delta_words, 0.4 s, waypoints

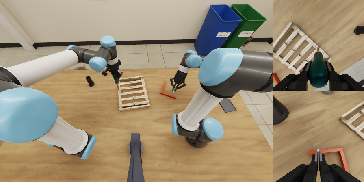R 299 764 500, -27 81 -52, -88 2 48, 2. L -152 659 547, -1 100 0, -79 -1 61, 37. Camera 850, 0 85 53, 100 0 0

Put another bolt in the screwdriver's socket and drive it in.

R left 91 away 6 tipnear 11 cw 10 tipleft 9 close 2 L down 3 close 9
